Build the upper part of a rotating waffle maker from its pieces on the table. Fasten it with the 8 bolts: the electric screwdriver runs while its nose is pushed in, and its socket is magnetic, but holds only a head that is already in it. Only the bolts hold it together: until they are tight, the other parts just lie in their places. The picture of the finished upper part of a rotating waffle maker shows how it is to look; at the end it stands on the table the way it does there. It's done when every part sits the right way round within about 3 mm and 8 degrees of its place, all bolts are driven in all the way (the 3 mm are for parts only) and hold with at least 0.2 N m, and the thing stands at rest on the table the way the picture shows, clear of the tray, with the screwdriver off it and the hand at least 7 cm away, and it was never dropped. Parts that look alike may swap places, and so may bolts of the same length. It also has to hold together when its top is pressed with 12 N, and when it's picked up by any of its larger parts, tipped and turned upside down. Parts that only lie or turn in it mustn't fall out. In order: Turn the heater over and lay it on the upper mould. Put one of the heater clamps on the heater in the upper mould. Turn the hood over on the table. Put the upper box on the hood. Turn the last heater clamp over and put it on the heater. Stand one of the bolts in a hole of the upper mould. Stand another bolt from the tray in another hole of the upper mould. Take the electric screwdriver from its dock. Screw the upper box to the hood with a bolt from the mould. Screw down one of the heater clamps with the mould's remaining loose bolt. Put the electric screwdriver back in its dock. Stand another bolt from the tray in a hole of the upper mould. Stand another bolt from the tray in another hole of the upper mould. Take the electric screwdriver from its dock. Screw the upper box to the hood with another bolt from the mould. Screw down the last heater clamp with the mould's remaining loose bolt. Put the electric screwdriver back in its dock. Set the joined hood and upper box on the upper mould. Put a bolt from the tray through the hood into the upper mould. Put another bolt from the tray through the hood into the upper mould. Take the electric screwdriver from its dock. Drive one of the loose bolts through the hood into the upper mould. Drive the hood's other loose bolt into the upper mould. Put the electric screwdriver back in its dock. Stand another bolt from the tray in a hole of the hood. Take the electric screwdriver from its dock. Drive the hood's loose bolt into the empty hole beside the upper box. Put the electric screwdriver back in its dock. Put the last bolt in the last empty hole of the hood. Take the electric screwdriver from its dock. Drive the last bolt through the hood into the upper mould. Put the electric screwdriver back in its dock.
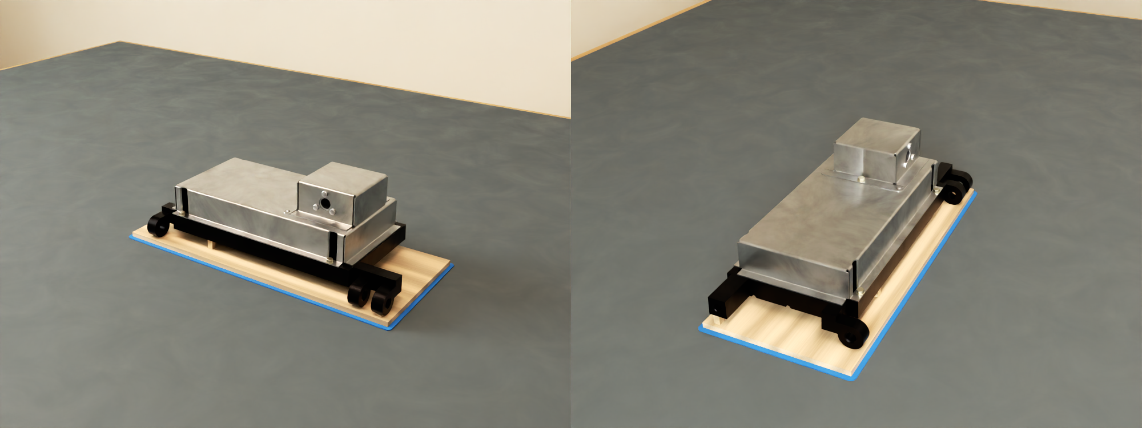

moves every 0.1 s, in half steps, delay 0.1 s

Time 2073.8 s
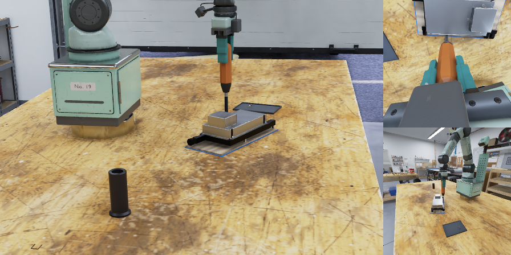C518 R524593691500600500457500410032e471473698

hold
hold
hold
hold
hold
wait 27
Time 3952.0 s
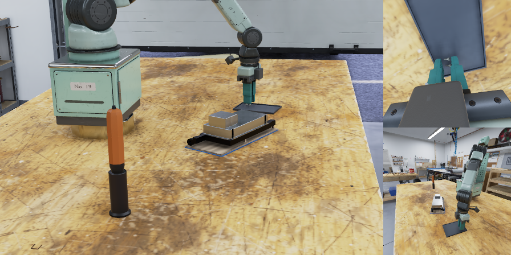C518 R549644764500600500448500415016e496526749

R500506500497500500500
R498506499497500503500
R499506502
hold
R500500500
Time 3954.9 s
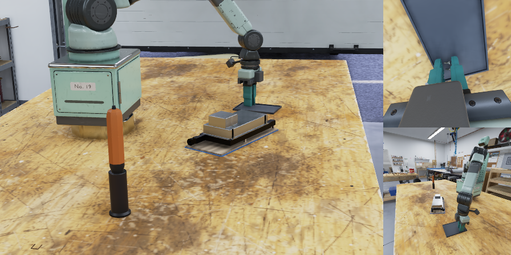C518 R549647764499600498447497415016e497529750

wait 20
R500500500
hold
hold
hold
hold
hold
hold
hold
hold
hold
hold
hold
hold
hold
hold
hold
hold
hold
hold
hold
R498502499
R498504499
hold
hold
hold
hold
hold
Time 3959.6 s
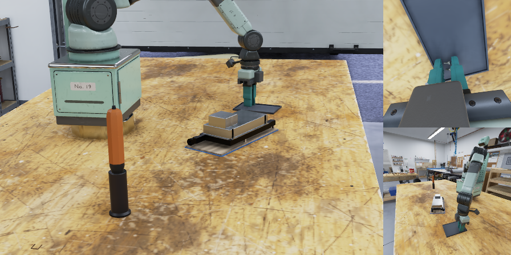C518 R549647764499600498447498415017e497529750

hold
hold
hold
hold
hold
hold
hold
hold
hold
hold
hold
hold
hold
hold
hold
hold
R500502500500500500500
R500500500
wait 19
R497502500
hold
hold
hold
hold
hold
hold
R500502500500500500497
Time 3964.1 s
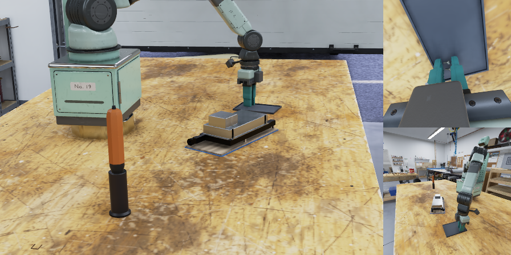C518 R549647764499600498447498415017e497528750

hold
R498502499500500500497
hold
R500502500500500500497
R501502498
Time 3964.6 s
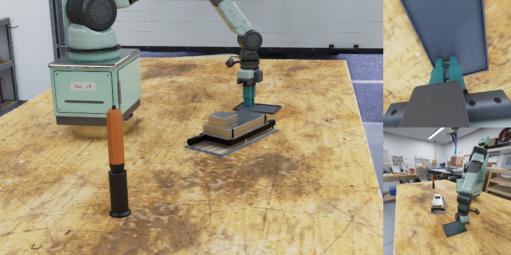C518 R549647764499600498447498415011e497528750

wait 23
R500500500
R498498499
R498492496
R496486489
R492486481500498500500
R488492474503498500500
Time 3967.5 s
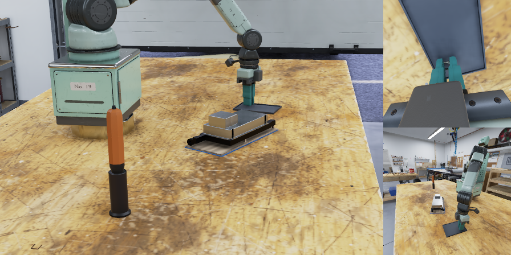C518 R548645762500600498447498415011e496525749

R487500471503498500500
R491504477
R493506486
hold
hold
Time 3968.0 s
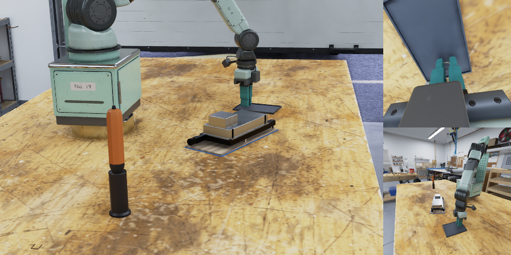C518 R546646757500600500448500414011e497523746

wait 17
R500502500
R501504498
R501506498
R500506500
hold
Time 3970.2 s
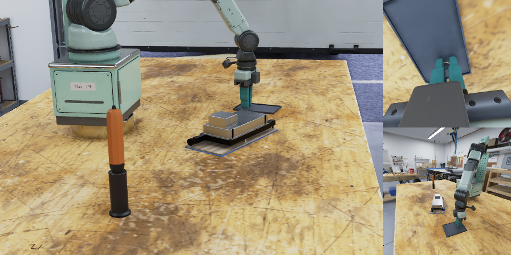C518 R546647757500600500448499414011e498523746

R500504503
R502504501
R500506500
R500504500501500498500
R500500500500500500500
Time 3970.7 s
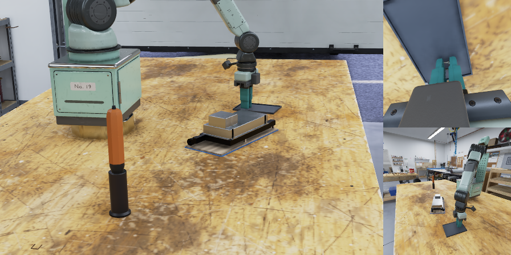C518 R546647757500600500448500414011e498524746

hold
R500500500
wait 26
R500500500500500500506
hold
hold
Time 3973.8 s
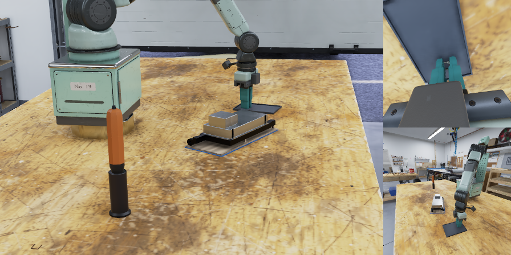C518 R546647757500600500448499414017e498524746

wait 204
R500498500
R500492500500498500500
R500486500504492498500
R500484500508486496500
R500484500511478493500
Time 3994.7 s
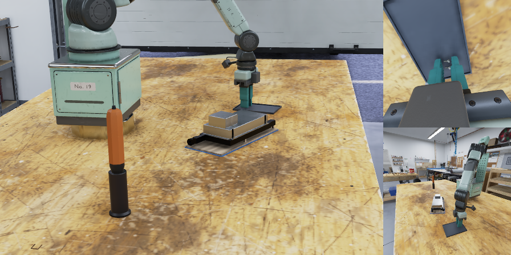C518 R546646757501600501452502413017e498521744

R499486502513472490497
R500488500513468487500
R498490499514468486500
R499488502514466486500
R499488502513468485500
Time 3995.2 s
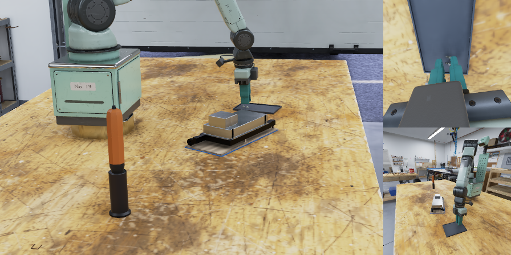C518 R545642757510598516481517403014e502514731

R500488503513468485500
R498490499512468482500
R500490500512468482503
R499490502511468480500
R499490502511470480500
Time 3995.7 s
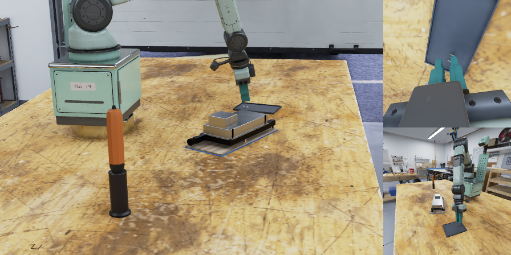C518 R546639758518594529510527404016e507512714

R499490502509470479497
R502490501509470479500
R500490503508470478497
R500490500508470475500
R499490502508472475500
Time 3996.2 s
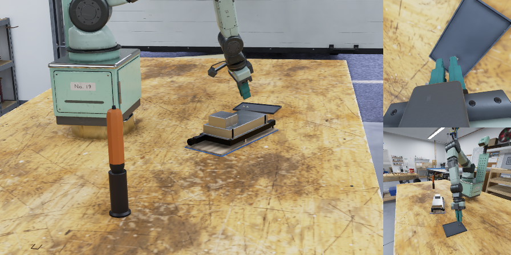C518 R545636758527587542541529413011e509514699

R499490502508472475500
R499490502506472474500
R499490502506474474500
R497490503507474472500
R497490503506476471500
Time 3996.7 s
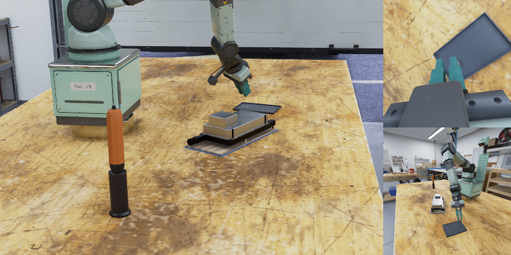C518 R545633759535576555569519430011e511518688

R499490504504476470500
R499494504504478473500
R499498502503480474500
R497500503501484480500
R499502502502492488500
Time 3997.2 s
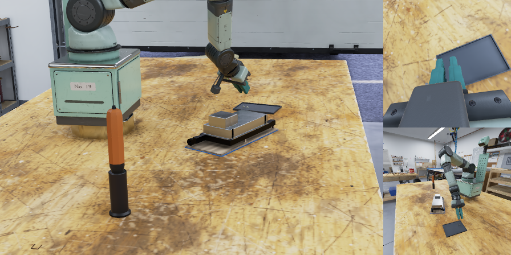C518 R545632760541565564583502445011e512522683

R499504502502496494500
hold
R500500500
hold
hold
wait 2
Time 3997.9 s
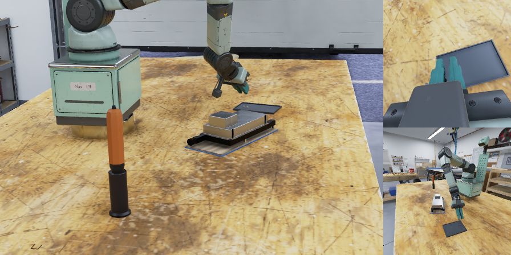C518 R545632760541564565584500446011e512524683

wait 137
R500498500
R501494498499502502500
R501492498498506509500
R501492498499512517500
R503496497498518524500
R504502495497522529500
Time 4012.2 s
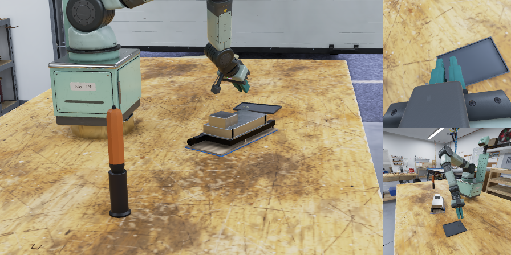C518 R545631759539570560578510438011e511520684

R501506496497524529500
R501506498496526530500
R501508498494526529500
R501508498494526529500
R503508497494526526500
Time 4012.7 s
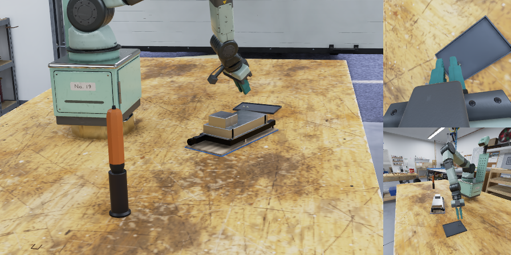C518 R545633759531581549556526422011e510515691

R500508497494528526500
R500510497492530525500
R501508498492530525505
R501508498491530524500
R500508497491530524500
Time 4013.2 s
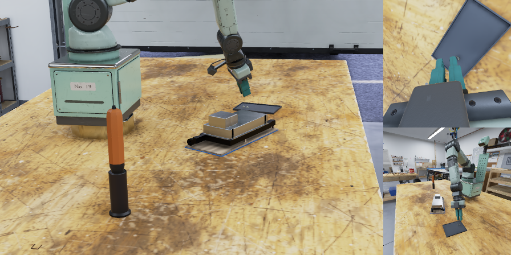C518 R545635758523590536526530408016e508511704

R501508498491532521500
R501510498491532521500
R500508500489532520500
R501508498489532520500
R501508498489532517500
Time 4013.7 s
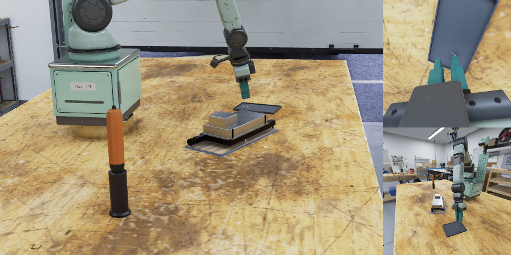C518 R546638757515596523493524403016e504510721

R501510498488532518500
R500508500487532515500
R500510500486534514500
R500510500486534514500
R500510500486534514500
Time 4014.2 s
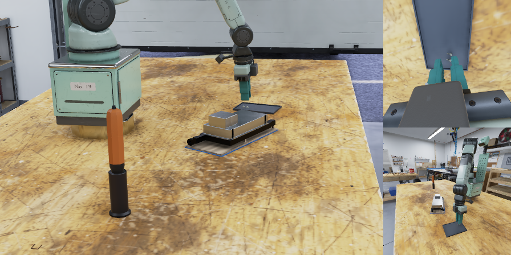C518 R546640757506599510465511407016e498514738

R501514498485530511500
R500518500488526508500
R500520497492518504500
R501520498496508502500
R501514498499502502500
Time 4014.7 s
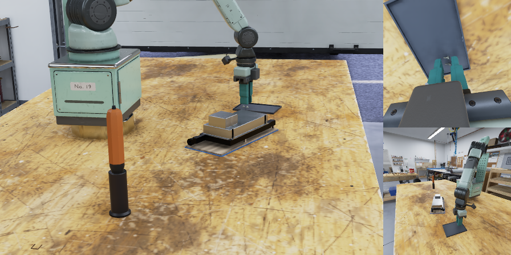C518 R546644757501600500447501415016e497521746

hold
hold
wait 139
R502500501500496500500
R502502501501492498500
R502506501501492498500
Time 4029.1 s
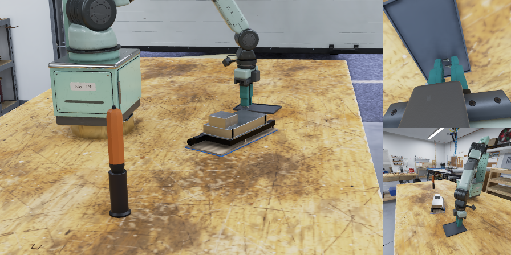C518 R546645757500600500448500415016e497522746

R500506500
R499506502500498500500
R499506502
R499508502
R500508500
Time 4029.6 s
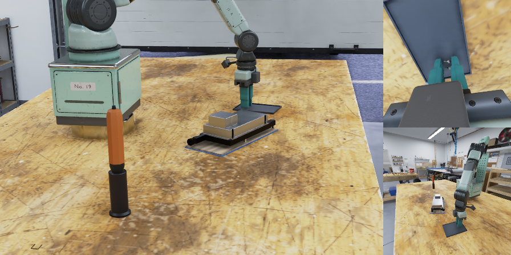C518 R546647757501600501451501413016e498523746

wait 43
R500502500
hold
hold
hold
hold
hold
hold
hold
hold
hold
hold
hold
hold
hold
hold
hold
hold
hold
hold
hold
R500502500500500500497
hold
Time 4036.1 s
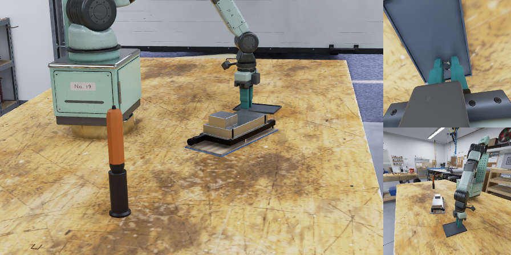C518 R546647757500600501451501413014e498524746

R502502501500500500497
hold
R502502501501500498497
hold
hold
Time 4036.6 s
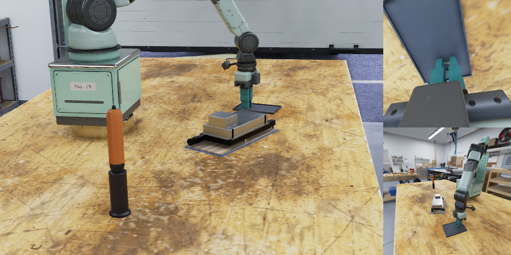C518 R546647757500600501451501413011e498523746

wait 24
R500500500
R499496502
R502492504
R504486511
R509486518500502500500
R512492526
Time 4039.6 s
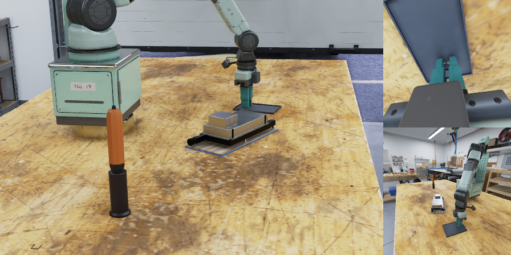C518 R546646759501600501451501413011e497523746

R512500526499504502500
R511506522
R507508514
hold
hold
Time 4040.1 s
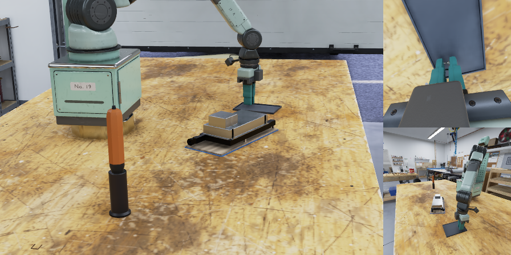C518 R549646764500600500449500414011e497526749

hold
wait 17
R500504500
R500506500
R500506500
R500504500
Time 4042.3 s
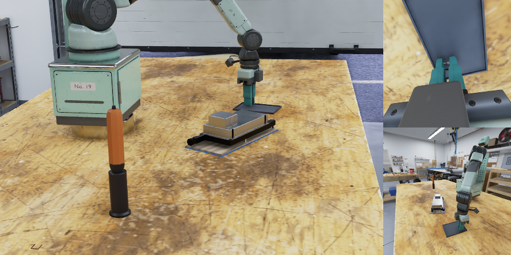C518 R549647764500600500449500414011e497527749

R500504500
R500504500
R502504501
R500500500
hold
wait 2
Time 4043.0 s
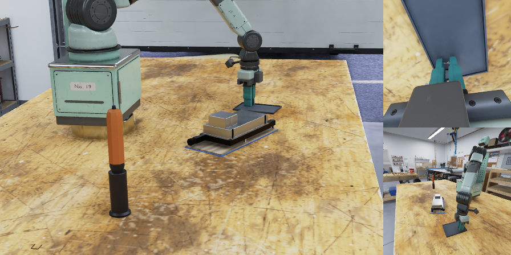C518 R549647764500600500449500414011e497528749

hold
hold
hold
hold
hold
hold
hold
hold
hold
hold
hold
hold
hold
hold
hold
hold
hold
hold
hold
hold
hold
hold
hold
hold
hold
R500500500500500500506
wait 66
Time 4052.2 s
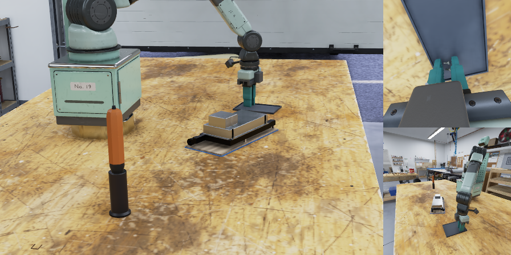C518 R549647764500600500449500414017e497528749

hold
hold
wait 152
R500494500
R498490499503496500500
R500484500505490497500
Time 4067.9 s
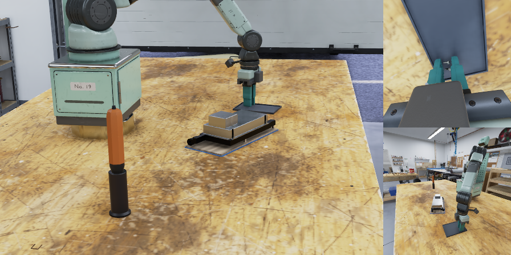C518 R549646764500600502450502413017e497526748

R500484500508482494500
R499484502510476490500
R500488500513470490497
R499488502515466489500
R500490500514468486500
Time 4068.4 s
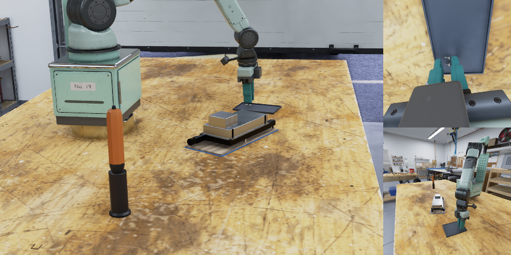C518 R549643764507599512471513405014e500519740

R502490501513468485500
R500490500513468485500
R499488502511468483500
R500490500511468483500
R499490502511470480503
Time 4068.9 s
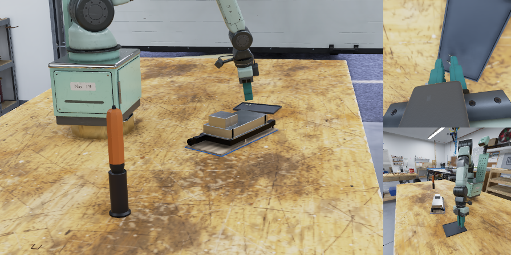C518 R549640764517595527506526404014e505514725

R500490500511470480500
R499488502509470479500
R500488500509470479497
R499490502509470479500
R502490501508470478500
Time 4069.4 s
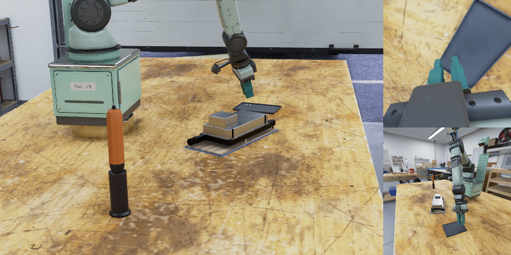C518 R549637764525589539534530411014e509515708

R500490503508472475500
R499490502508472475500
R499490502508472475500
R499490502506474474500
R499492502504476473503
